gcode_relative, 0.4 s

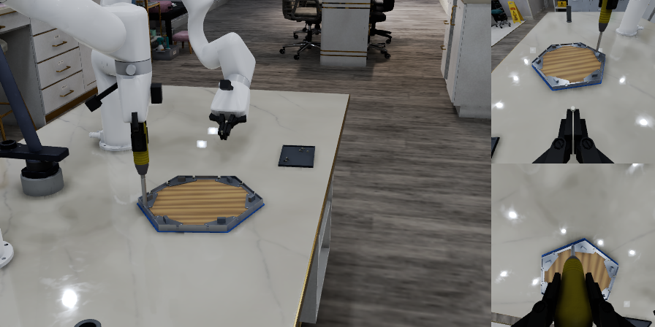R 307 -62 183, -1 0 -100, -30 95 1, 34. L 412 259 94, 0 -85 -52, -100 0 0, 2. Camera 814 -1153 620, -22 89 -39, 97 23 -2

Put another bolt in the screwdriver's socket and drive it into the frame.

T1 G91 G1 X0.2 Y1.0 Z6.8 A0.3 B-0.4 C0.1 S0.3
T2 G91 G1 X0.0 Y0.0 Z0.0 A0.0 B0.0 C0.0 S0.0
